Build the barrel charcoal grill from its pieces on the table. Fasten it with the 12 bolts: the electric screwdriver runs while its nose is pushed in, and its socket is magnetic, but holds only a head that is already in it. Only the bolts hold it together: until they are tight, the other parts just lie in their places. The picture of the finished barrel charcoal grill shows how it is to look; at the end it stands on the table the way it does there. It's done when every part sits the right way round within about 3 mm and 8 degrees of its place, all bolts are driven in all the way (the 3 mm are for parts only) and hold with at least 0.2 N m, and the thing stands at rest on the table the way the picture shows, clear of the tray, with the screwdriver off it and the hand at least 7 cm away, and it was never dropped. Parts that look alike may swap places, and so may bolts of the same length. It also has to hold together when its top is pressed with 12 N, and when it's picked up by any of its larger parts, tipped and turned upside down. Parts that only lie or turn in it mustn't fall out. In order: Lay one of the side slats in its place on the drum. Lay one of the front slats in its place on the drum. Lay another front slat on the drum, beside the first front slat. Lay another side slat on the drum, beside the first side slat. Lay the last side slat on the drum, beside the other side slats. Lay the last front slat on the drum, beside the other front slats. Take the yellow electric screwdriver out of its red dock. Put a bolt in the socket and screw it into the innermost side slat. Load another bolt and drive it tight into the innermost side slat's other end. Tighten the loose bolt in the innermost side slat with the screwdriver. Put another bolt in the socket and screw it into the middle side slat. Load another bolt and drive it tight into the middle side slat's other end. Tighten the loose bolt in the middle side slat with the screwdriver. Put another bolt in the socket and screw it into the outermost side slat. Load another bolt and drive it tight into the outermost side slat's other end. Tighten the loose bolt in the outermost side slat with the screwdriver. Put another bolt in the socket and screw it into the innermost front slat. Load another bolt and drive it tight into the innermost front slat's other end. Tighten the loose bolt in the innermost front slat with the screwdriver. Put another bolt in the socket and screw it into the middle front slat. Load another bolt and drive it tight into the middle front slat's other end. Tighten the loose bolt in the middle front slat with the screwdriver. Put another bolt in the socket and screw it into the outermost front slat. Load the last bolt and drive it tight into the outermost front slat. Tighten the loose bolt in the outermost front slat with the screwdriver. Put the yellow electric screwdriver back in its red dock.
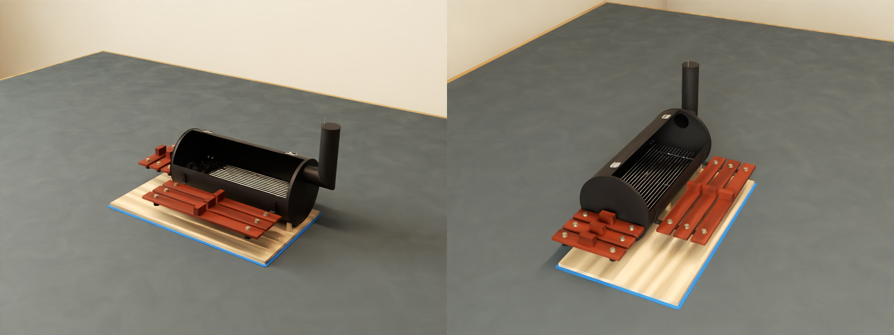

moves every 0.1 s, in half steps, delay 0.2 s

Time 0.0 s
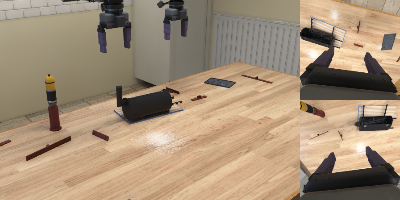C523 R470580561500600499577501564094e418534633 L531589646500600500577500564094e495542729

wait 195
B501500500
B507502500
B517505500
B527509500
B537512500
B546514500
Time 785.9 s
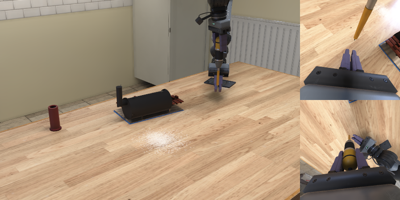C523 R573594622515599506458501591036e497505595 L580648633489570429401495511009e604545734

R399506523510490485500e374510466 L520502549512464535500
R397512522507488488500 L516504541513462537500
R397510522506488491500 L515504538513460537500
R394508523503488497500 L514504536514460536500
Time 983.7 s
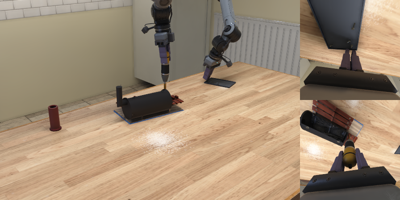C523 R518610622511599495535501594035e457505585 L577659708474594524432500427008e602547749

hold
hold
hold
hold
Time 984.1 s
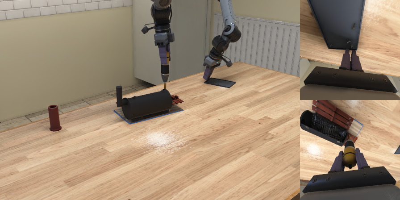C523 R518610622512599495535500594035e456505585 L577659708474594524432500427008e602547749

hold
hold
hold
hold
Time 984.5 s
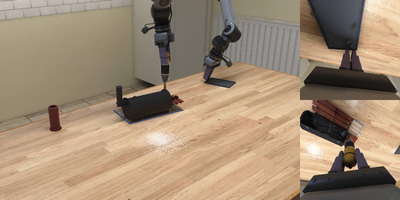C523 R518610622512599495535500594035e456505585 L577659708474594524432500427008e602547749

hold
hold
hold
hold
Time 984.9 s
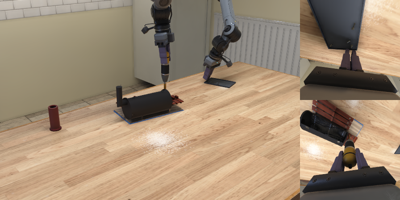C523 R518610622512599495535500594035e456505585 L577659708474594524432500427008e602547749

hold
hold
hold
hold
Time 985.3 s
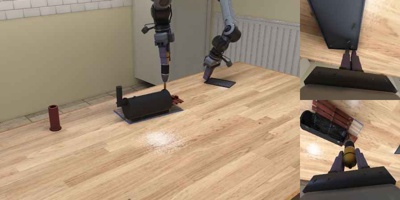C523 R518610622512599495535500594035e456505585 L577659708474594524432500427008e602547749

hold
hold
hold
hold
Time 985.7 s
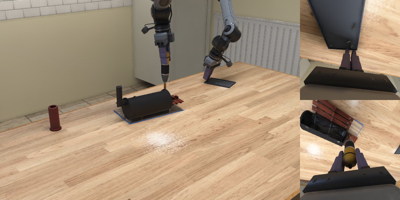C523 R518610622512599495535500594035e456505585 L577659708474594524432500427008e602547749

hold
R500502500
R500498500
R500496500
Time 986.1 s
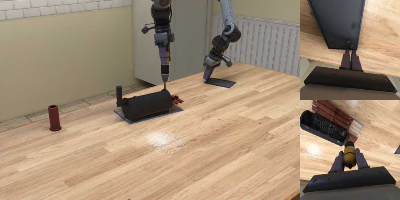C523 R518610622511599495535500594035e456505585 L577659708474594524432500427008e602547749

R500494500
R500490500
R501484498
R501464498
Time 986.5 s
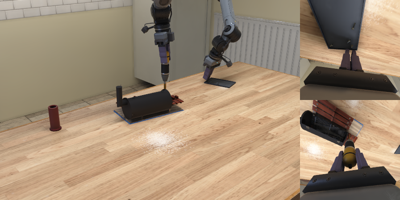C523 R518609622512599495535501594035e456505585 L577659708474594524432500427008e602547749

R501442498
R503420493e496454488 L500500500
R507406483
R519414467
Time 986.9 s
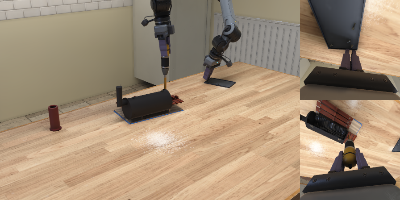C523 R518597621512599495535501594035e455499583 L577659708474594524432500427008e602547749

R530436450
R534488447e508482497
R526550455 Le495504502
R515586474
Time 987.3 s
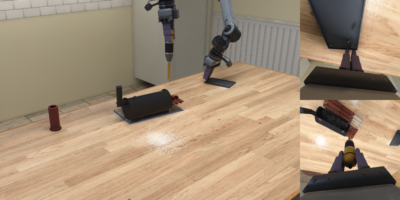C523 R525586611512599495535501594035e456491582 L577659708474594524432500427008e602547748

R507590488
R502570494e512532507
R500546500
R499526502
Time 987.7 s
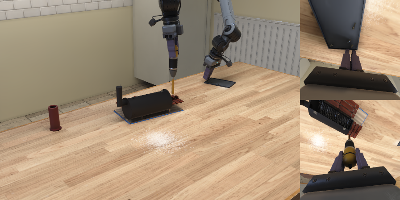C523 R526603608512599495535501594035e458499584 L577659708474594524432500427008e602548749

R499514502
R500508500
R501504498
R500504500
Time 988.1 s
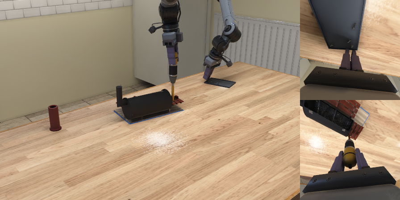C523 R526607608512599495535501594035e459502584 L577659708474594524432500427008e602548749

hold
R500502500
hold
R501500498
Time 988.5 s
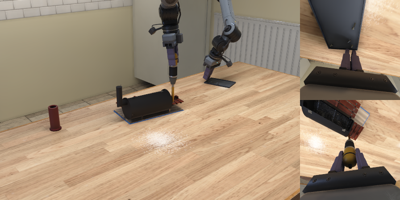C523 R526608608512599495535501594035e459502584 L577659708474594524432500427008e602548749

R501500496
R500500496
R497500497
R496498500
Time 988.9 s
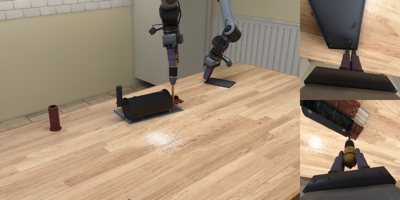C523 R526609608512599496535500594035e459502584 L577659708474594524432500427008e602548749

R497496503
R500496504
R505496504
R506496500
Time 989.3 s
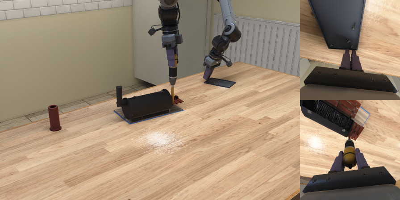C523 R526609609512599494535501594035e459503584 L577659708474594524432500427008e602548749

R506496496
R502496494
R498498495
R495498496
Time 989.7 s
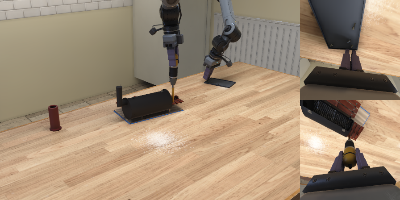C523 R527609608511599495535501594035e460503584 L577659708474594524432500427008e602548749

R496498500
R497498503
R499498504
R502498501
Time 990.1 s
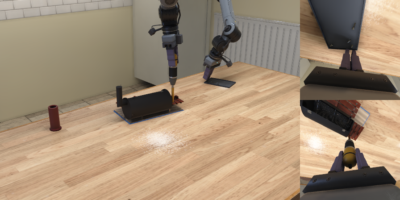C523 R526609608512599495535501594035e459503584 L577659708474594524432500427008e602548749

R504498500
hold
R501496496
R499496497501492498500
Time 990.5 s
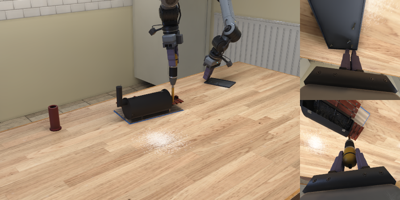C523 R526609608511599495535501594035e460503584 L577659708474594524432500427008e602548749

R498498499501480498500
R500498500500474500500
R500498500500474500500e508488497
R500498500500474500500
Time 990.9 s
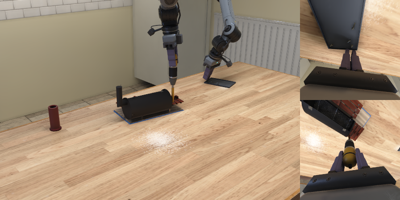C523 R526609608512599497523500597035e459502584 L577659708474594524432500427008e602548749

R499498502500474500500
R501498503498474499500
R500498500500474500500
R501498498500474500500
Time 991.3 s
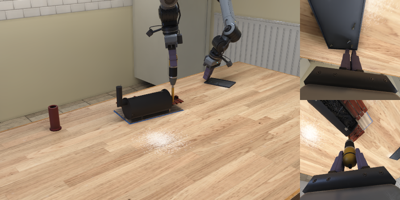C523 R526609608513599499500501600035e459500584 L577659708474594524432500427008e602548749

R500498500500474500500
R499498502500474500500
R500498500500474500500
R500498500500474500500
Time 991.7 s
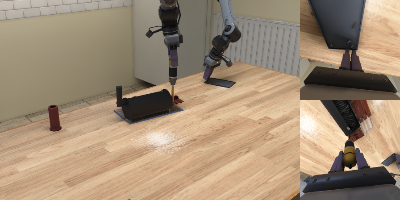C523 R526609608513599502483500598035e460499583 L577659708474594524432500427008e602548749

R500498500500474500500
R500498500500474500500e512488498
R500496500500474500500
R500498500500474500500
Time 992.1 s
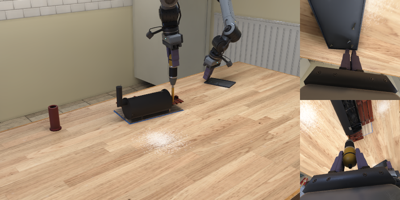C523 R526609608512599504463500593035e461498583 L577659708474594524432500427008e602548749

R500498500500474500500
R499496502500474500500
R499496502500474500500
R500498500500474500500
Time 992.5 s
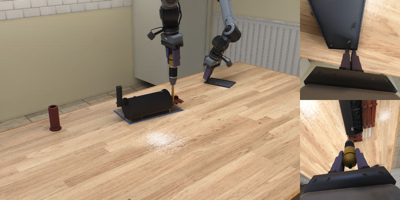C523 R526609608511599507445501584035e462497583 L577659708474594524432500427008e602548749

R500498500500474500500
R500498500500474500500
R500498500500474500500
R500498500500474500500
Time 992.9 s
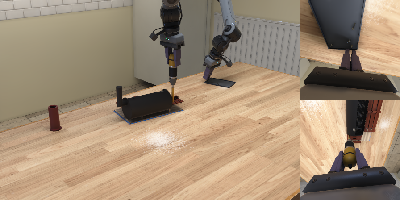C523 R525609608510599509429501571035e464496583 L577659708474594524432500427008e602548749

R500498500500474500500
R500498500500482500500e513490499
R500498500500492500500
hold
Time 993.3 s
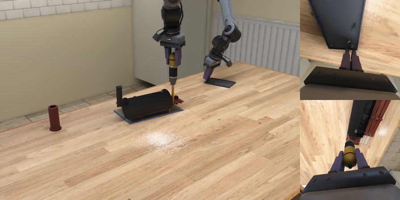C523 R525609608508599510418500557035e466494582 L577659708474594524432500427008e602548749

hold
hold
hold
hold
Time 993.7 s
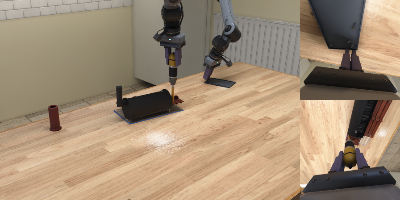C523 R525609608508599510417501556035e466494582 L577659708474594524432500427008e602548749

hold
hold
hold
hold
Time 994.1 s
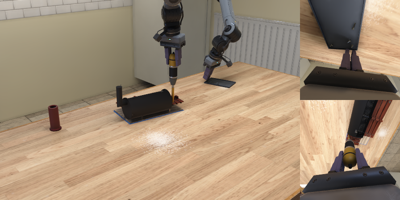C523 R525609608508599510417501556035e466494582 L577659708474594524432500427008e602548749

R500500500
R499502502
R499504502
R499506502
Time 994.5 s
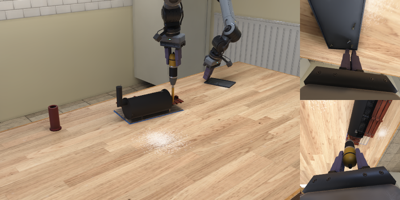C523 R525609608508599510417501556035e466494582 L577659708474594524432500427008e602548749

R500506500
R499506502
R499506502
hold
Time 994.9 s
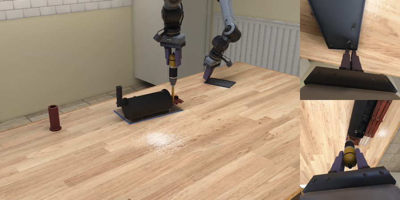C523 R526609608507599510417500556035e467494582 L577659708474594524432500427008e602548749

hold
hold
hold
R499506502
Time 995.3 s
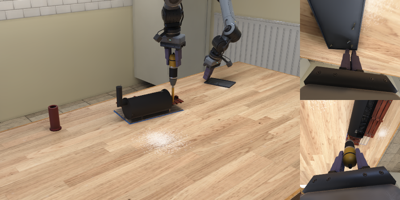C523 R526609608507599510417500556035e467494583 L577659708474594524432500427008e602548749

hold
hold
hold
hold
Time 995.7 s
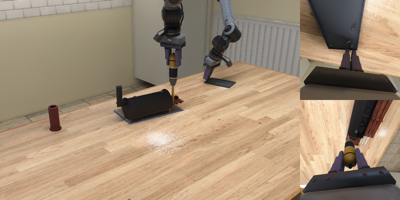C523 R526609608507599510417500556035e467494583 L577659708474594524432500427008e602548749

hold
hold
R498506499
hold
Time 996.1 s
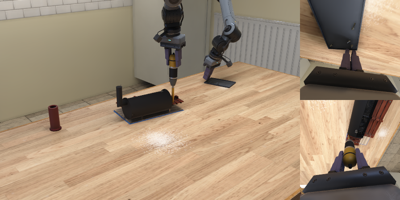C523 R526610608507599510417500556035e467494583 L577659708474594524432500427008e602548749

hold
R499506502
hold
hold
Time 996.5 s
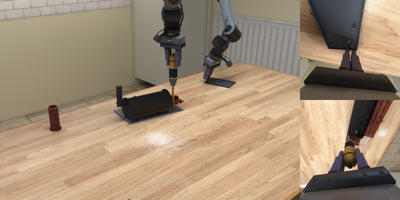C523 R526610608508599510417500556035e467495583 L577659708474594524432500427008e602548749

hold
hold
hold
hold
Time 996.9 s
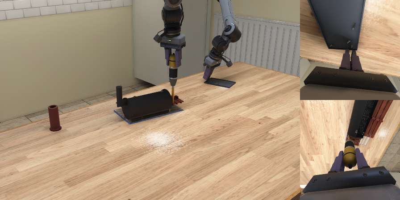C523 R526610608507599510417500556035e467495583 L577659708474594524432500427008e602548749

hold
hold
hold
hold
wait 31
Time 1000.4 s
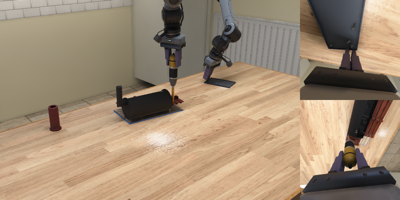C523 R526610608507599510417500556035e467495583 L577659708474594524432500427008e602548749

hold
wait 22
R497504501 L500504500
R497500501 L500510500
R497498501 L498512499
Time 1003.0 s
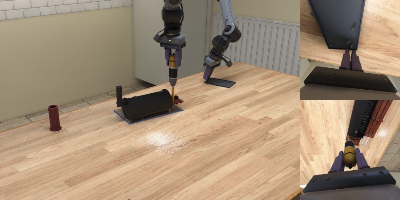C523 R526610608507599510417500556035e467495583 L577659708474594524432500427008e602548749

R499496502 L498510499
R499494502 L500508500
R500490500 L500508500
R503474499 L500506500
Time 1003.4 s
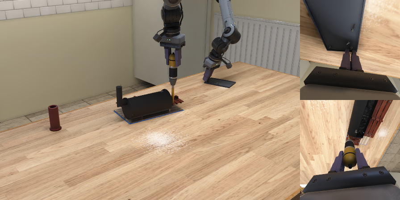C523 R525609608508599510417501556035e466494582 L576662708474594524432500427008e601549748

R507460503502502501500 L499504497500500500492
R530456512500512500500
R556456522500524500500
R571456526498530499500
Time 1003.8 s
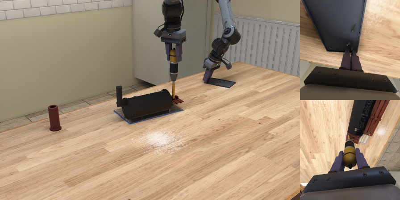C523 R528602610508599510420500560035e467491582 L576662708474594524432500427008e601549747

R571458526500532500500e557490507
R556464522500524500500
R540470513500512500500
R519484507500504500500
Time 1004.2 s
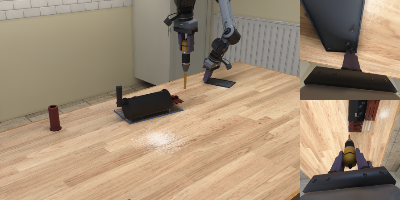C523 R542593615510599508434501575035e478489583 L576662708474594524432500427002e600549747

hold
hold
R500498500
hold
hold
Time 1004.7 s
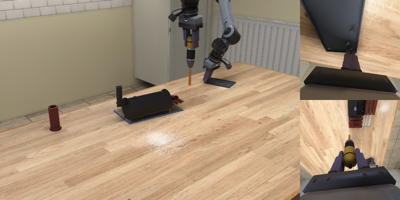C523 R545592616510599507436501577035e480489584 L576662708474594524432500427002e601549747

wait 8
L501494503
L501472503
L502448490498500499500
L501432470491504501500
L500436446480512501500
L499456420465520501500
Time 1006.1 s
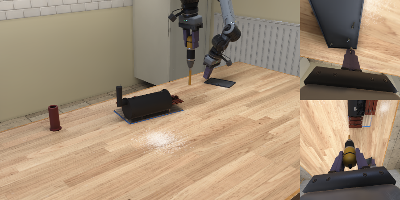C523 R545592616510599507436501577035e480489584 L576652705475594521431498428002e604546751

L500476408456524502500
L500490408453524499500
L501496410452526496500
L499500414451526494500
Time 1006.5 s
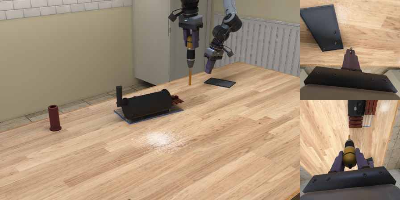C523 R545592616510599507436501577035e480489584 L577646687477597497420479444002e607543754

L501500415452526492500
L502502417452524490500
L503502415451524487500
L502502419451524483500
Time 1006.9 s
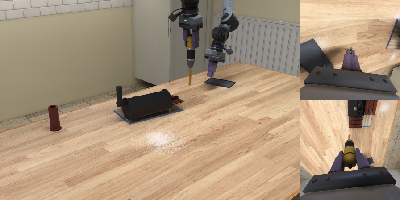C523 R545592616510599507436501577035e480489584 L577646668479592468410469470002e607543755

L501502421452522481500
L499502420452520481500
L501502416452520479500
L499502416453518477500
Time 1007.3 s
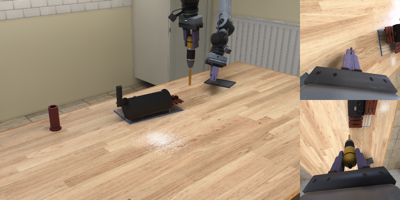C523 R545592616510599507436501577035e480489584 L577646653482580443404474494002e603546752

L499504414456516476500
L501508410460514476500
L501510416469510479500
L500510435483504489500
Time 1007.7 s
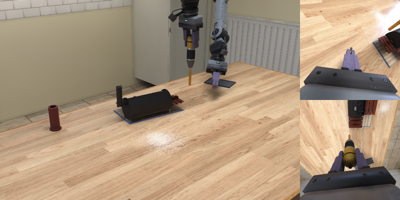C523 R545592616510599507436501577035e480489584 L577647634485560422401492513002e595552740

L500510461493500495500
L502506484
hold
hold
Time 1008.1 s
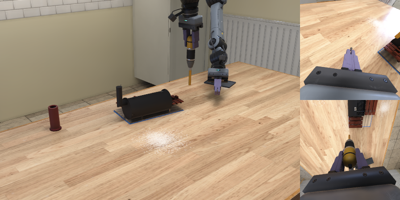C523 R545592616510599507436501577035e480489584 L577649622487552416401501517002e589554730

hold
hold
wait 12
R504498500500502500500
R525498503500508500500
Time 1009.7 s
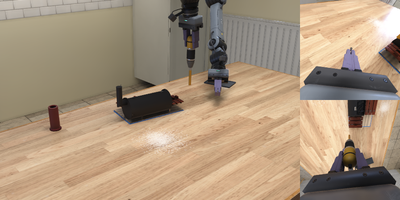C523 R545592616510599507436501577035e480489584 L578649622487552416401502516002e589554730

R549498506500516500500
R568496507500532500500
R579492507500546500500
R583486509500552500500
